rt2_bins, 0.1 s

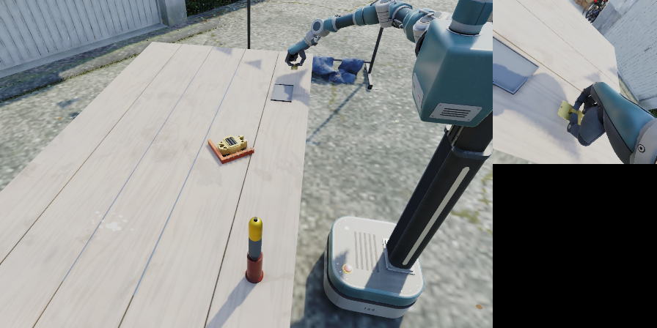R 488 -637 801, 0 0 -100, 100 -3 0, 0, tips 18 35 106, 19 54 108, 6 44 67, -10 41 59, -21 41 53. Base. Camera 416 881 1538, 15 -71 -69, -98 -20 -1

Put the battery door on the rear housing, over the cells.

0 128 128 128 128 128 128 255 128 128 128 128 128 128 128 128 128 128 128 128 128 128 128 128 128 128
